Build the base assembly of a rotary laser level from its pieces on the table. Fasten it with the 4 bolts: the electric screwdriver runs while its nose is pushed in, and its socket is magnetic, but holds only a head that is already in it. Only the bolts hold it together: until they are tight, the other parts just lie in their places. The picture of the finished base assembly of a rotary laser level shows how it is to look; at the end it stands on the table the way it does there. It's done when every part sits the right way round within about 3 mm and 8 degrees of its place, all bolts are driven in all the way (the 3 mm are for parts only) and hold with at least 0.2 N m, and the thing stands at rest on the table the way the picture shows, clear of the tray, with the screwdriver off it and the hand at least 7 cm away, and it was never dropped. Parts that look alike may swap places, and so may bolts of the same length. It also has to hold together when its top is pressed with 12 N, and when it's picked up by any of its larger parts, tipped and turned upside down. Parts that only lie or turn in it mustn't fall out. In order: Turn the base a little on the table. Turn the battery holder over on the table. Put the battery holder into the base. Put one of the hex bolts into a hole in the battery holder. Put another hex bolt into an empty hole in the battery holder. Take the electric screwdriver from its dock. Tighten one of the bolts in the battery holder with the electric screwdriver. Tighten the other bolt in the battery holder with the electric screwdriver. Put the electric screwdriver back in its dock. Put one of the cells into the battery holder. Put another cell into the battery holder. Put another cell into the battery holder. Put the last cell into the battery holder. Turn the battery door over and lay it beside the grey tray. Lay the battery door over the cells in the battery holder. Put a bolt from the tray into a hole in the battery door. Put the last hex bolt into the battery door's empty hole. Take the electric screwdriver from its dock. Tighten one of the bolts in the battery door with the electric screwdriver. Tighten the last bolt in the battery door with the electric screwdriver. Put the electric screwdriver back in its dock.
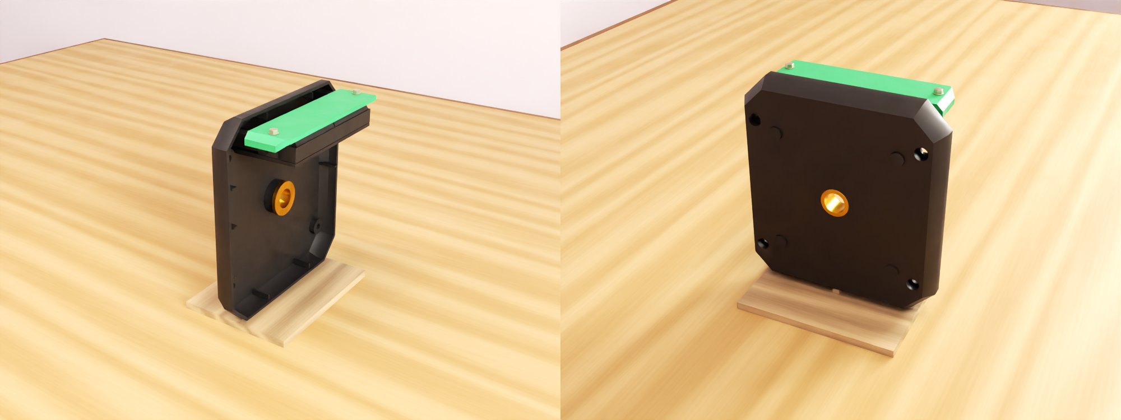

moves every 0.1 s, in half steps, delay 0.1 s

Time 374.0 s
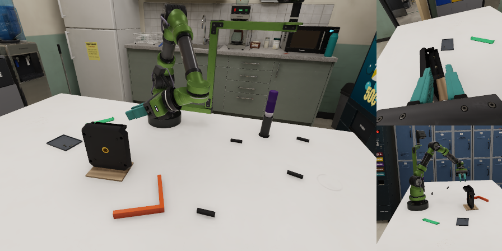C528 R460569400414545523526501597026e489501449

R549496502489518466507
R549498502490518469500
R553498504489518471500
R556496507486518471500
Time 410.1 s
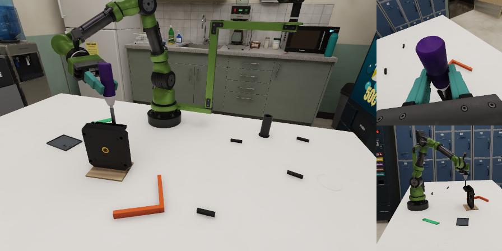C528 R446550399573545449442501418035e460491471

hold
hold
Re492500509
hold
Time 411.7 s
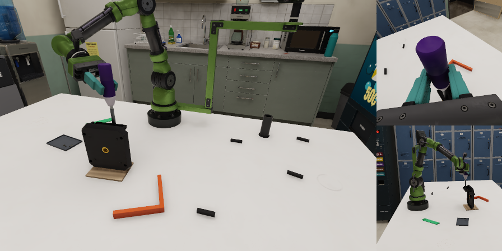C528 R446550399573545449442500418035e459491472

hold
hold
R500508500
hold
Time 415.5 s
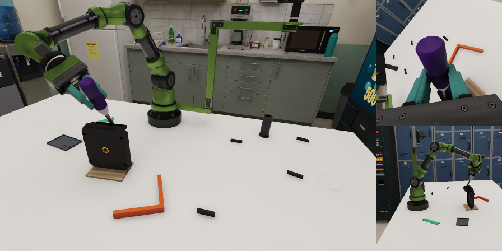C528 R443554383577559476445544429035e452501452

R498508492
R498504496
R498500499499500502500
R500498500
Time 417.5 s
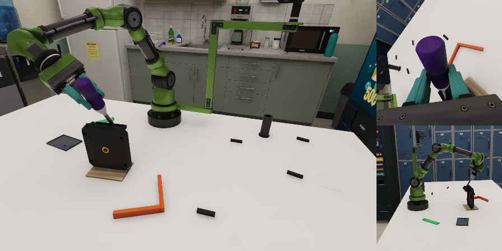C528 R443553381577560478444547431035e450503450

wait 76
R500496500498500499500
R498486499492500502500
R498474503485500504500
R494464513477500506500
R491460523471500507500
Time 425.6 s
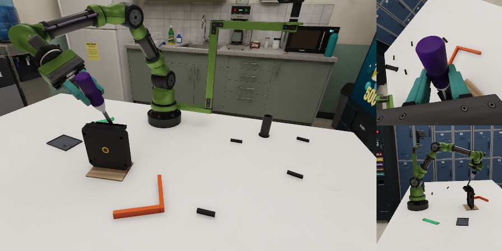C528 R442548383576559472443538427035e452500454

R488466535468500505500
R487478544466500504500
R487488551464500502500
R486496553466498501500
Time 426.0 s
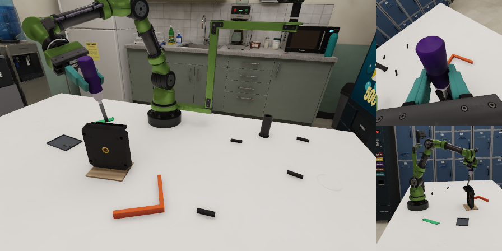C528 R440543392573553457442516420035e455494465

R487498547468498500500
R491502535476500500500
R493512522487500498500
R495518511
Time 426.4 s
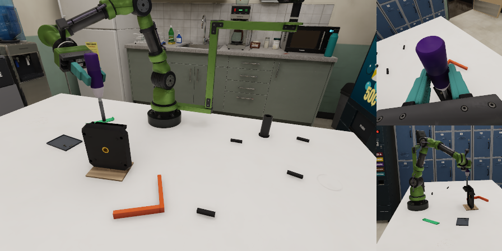C528 R437544400573544448442501419035e456492470

R499512504498498499500
hold
hold
hold
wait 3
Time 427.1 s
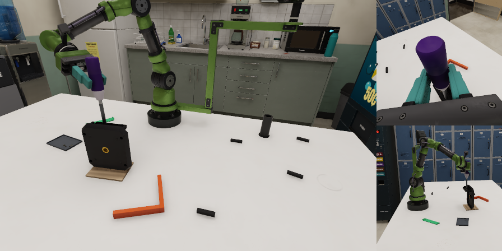C528 R437546400574544449443501418035e455493470

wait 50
R495498504
R489500505
R489502505
R495504504
hold
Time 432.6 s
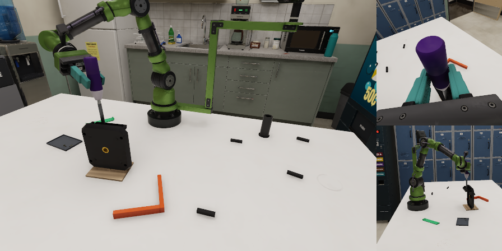C528 R436546401574543449443501418035e454493470

hold
hold
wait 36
R498502499
R498506499
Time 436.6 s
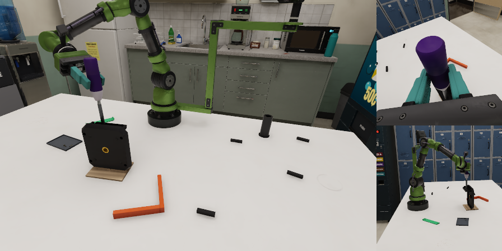C528 R436547401574544449443501418035e454493470

R498506499
R499504502
R500502500
R499502497
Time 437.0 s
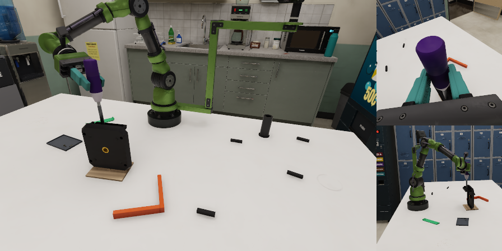C528 R435548401574543449443501418035e453493469

hold
R501502498
R503500499
R502500501
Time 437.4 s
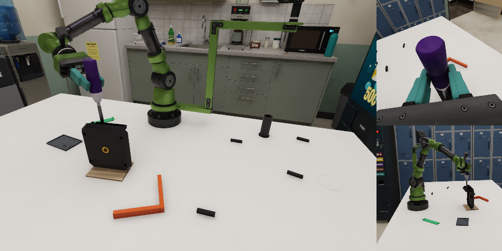C528 R435548401574544449443501418035e453493469

hold
R499498502
hold
R498500499
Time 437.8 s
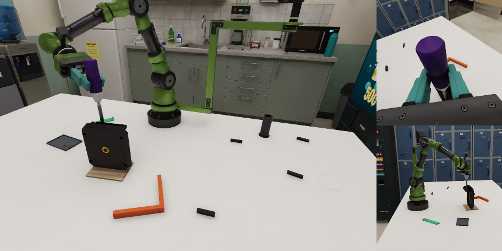C528 R435548401574544449443501418035e453493469

hold
R499500497
hold
R502500497
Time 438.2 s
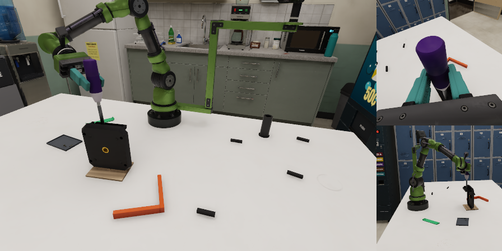C528 R435548401574543449443501418035e453493469

hold
R503500499
R503498502
R501498503
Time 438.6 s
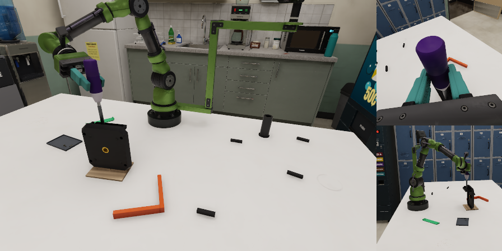C528 R436548401574544449443501418035e454493469

R499498502
R497500501
hold
R498500499
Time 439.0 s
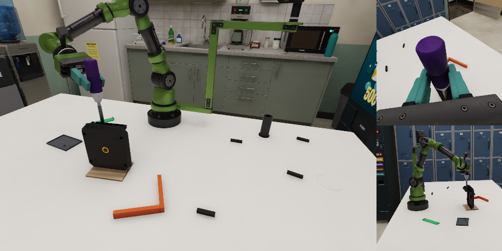C528 R435548401574543449443501418035e453493469

hold
hold
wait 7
R499500497
R501500498
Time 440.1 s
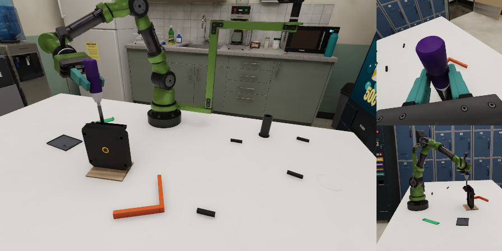C528 R435548401574543449443501418035e453493469

hold
R502500501
R502498501
R501498503
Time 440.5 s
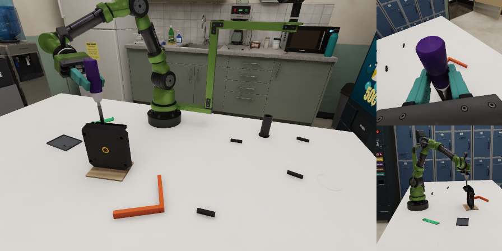C528 R436548401574544449443501418035e454493469

R499500502
R496500499
hold
R498498496
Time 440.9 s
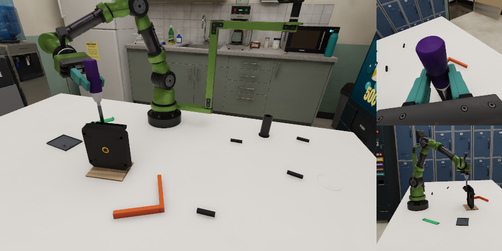C528 R435548401574543449443501418035e453493469

R499500494
R502500497
R504500498
R504498501
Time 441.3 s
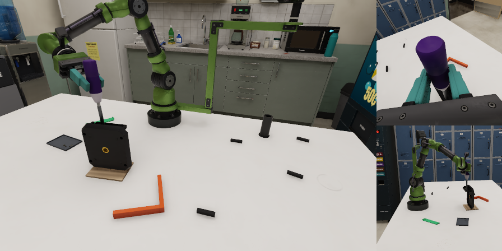C528 R435548400574544449443501418035e453493469

R503498502
R502498504
R499498504
R498498503
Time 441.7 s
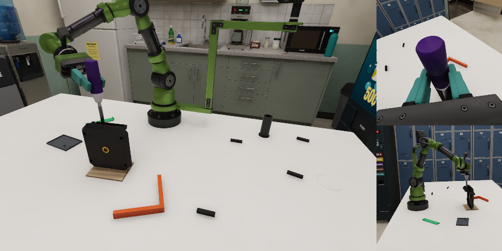C528 R436548401574544449443501418035e454493469

R494500501
R497502498
hold
R499502497
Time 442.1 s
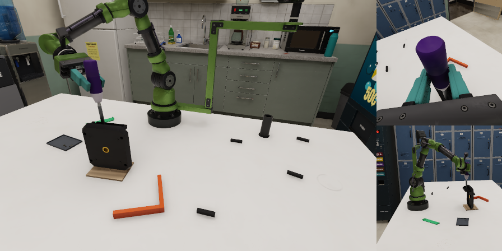C528 R435548401574543449443501418035e453493469

hold
hold
hold
Re497498508
hold
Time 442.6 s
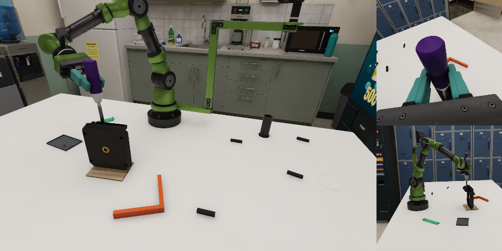C528 R435548401574543449443502418035e453493469

hold
R500504500
R501506498
R501508498
R499508497
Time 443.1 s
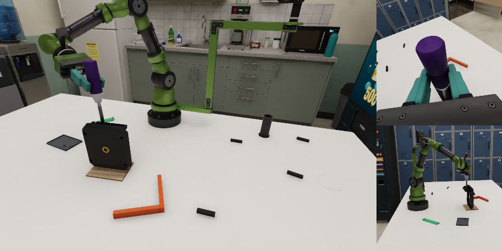C528 R435549401574544449443502418035e453493469

R499508497
R500508500
R500508500
hold
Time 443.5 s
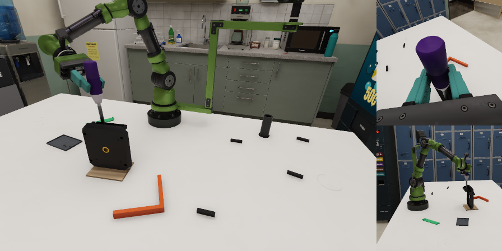C528 R435549401574543449443502418035e452493469

hold
R501508498
hold
hold
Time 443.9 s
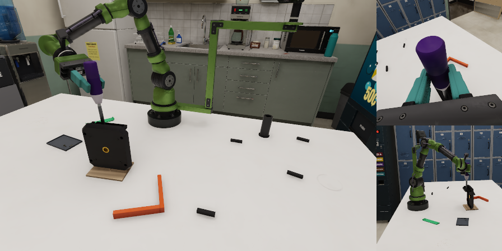C528 R435549401574543449443502418035e452494469

hold
R499508497
hold
R501506498
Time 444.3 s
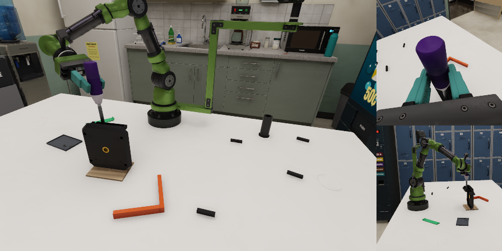C528 R435549401574543449443502418035e452494469

R501506498
hold
hold
hold
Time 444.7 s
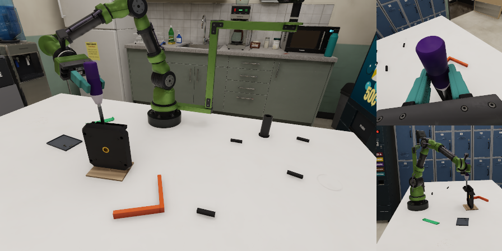C528 R435549401574543449443502418035e452494469

hold
hold
hold
hold
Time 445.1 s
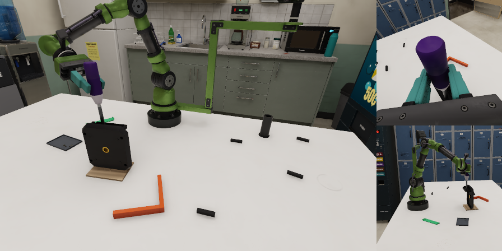C528 R435549401574543449443502418035e452494469

hold
hold
hold
R500508500
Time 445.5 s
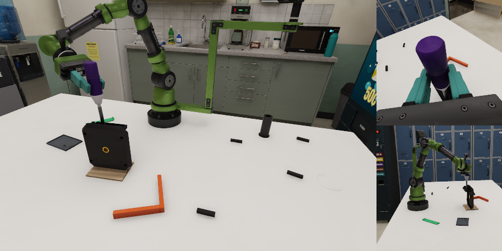C528 R435550401574543449443502418035e452494469

R502508501
hold
R502506501
hold
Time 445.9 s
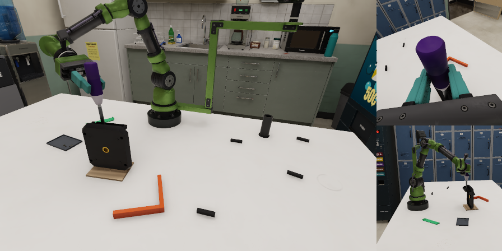C528 R435550401574543449443501418035e452493469

R502508501
hold
hold
hold
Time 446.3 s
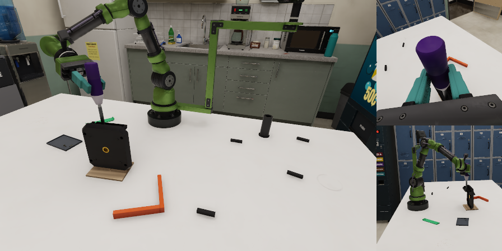C528 R436550401574543449443500418035e452493469

R500508500
hold
hold
hold
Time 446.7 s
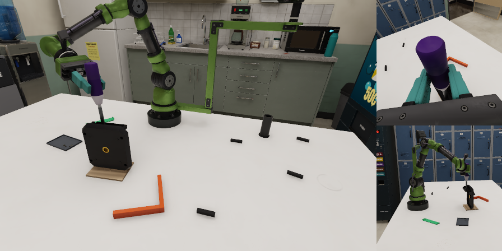C528 R435550401574543449443501418035e452493469

R500508500
hold
hold
R503508499
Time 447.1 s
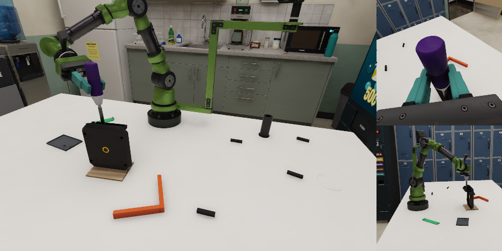C528 R435550401574543449443501418035e452494469

hold
R500508500
hold
hold
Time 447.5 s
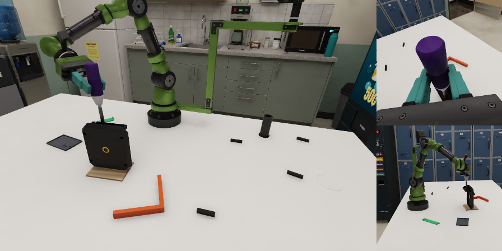C528 R436550401574543449443501418035e452493469

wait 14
R500504500
R499504497502500501500
R500506490507500500500
R498508482516502498500
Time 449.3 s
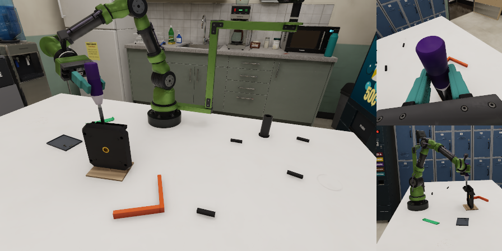C528 R435550401574543449443502418035e452494469

R497508472523502499500
R496510463528500497500
R494512462532500495500
R493516461532502495500
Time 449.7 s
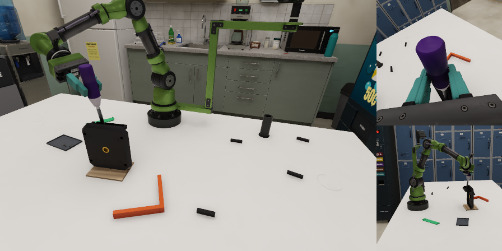C528 R435551395576551459443519420035e449497462

R494518462532502495500
R495520465531500497500
R496520471527500496500
R496518478521502497500
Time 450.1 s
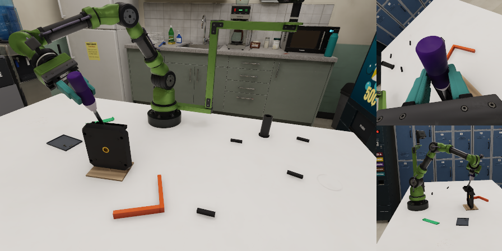C528 R434553388577556470444538426035e446502454

R498516484513502499500
R500510490507500500500
R499504494503500499500
R499500497
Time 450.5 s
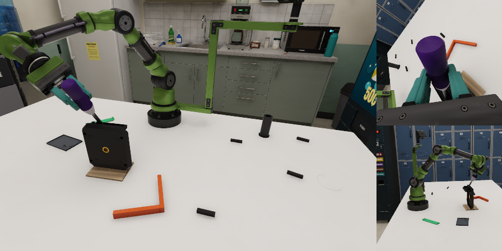C528 R433555384578558477445548432035e443506449

R500498500
R500496500
R501494498
R501492498
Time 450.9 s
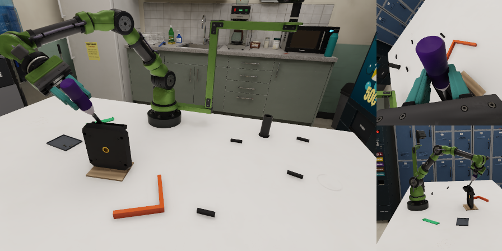C528 R433554384578558477445548432035e443506449

R501490498
R501490498
hold
hold
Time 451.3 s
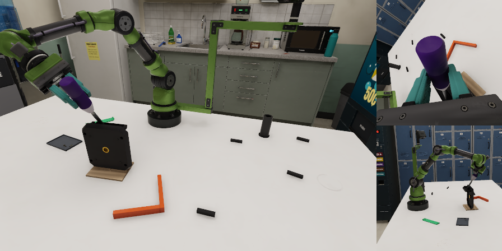C528 R433553383578558477444548432035e443506449

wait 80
R498488503497500501500
R500478507492500502500
R502472518482500505500
R503472531473500508500
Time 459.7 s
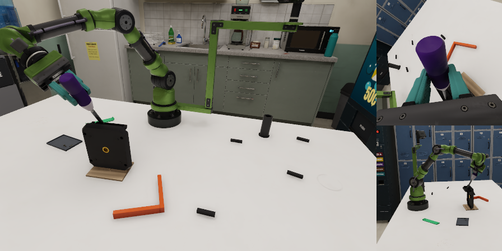C528 R433550384578558475444545430035e444505451

R505470539467500509500
R506470541464498507500
R506470541462498506500
R507468539462498503500
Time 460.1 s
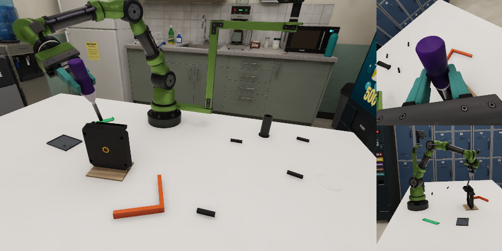C528 R434544391574555462442524422035e450497462

R521472533466494501500
R538478526474490499500
R568488510484480499500
R594500496494472498500
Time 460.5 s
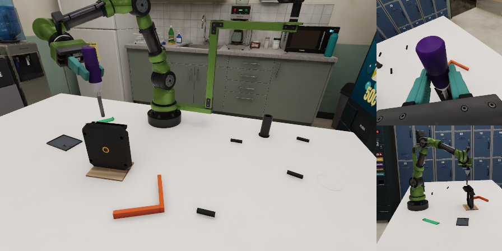C528 R439539399575545452445503417035e456492471

R610508488500468500500
R611510486500466500500
R612510489500466500500
R610510495501468498500
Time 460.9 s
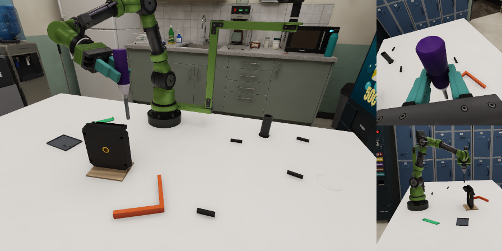C528 R461540397584544469465500406035e460491471

R610508502501468498500
R610508509500466500500
R609508518498466499500
R607510524498466499500
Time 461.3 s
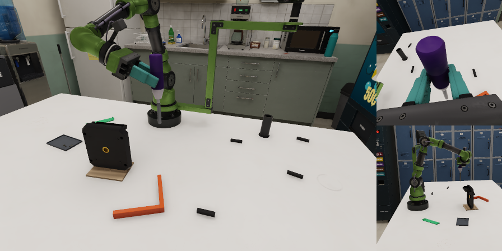C528 R489543398590544494493501400035e465491468

R604508532500466500500
R602508538500466500500
R599506543501468498500
R597504546501468498500
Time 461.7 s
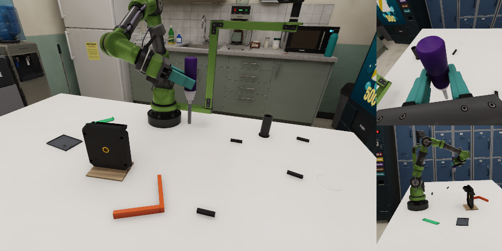C528 R512545405588544517519500402035e469491467

R594504550500468500500
R594504554500468500500
R593506556500468500500
R592510557500468500500
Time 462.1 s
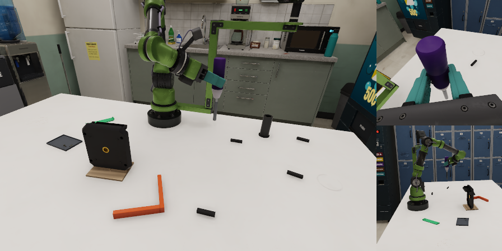C528 R530546415582544536540501408035e472492465

R590508556501468498500
R590506556501468498500
R589506558498468499500
R587508561498468499500
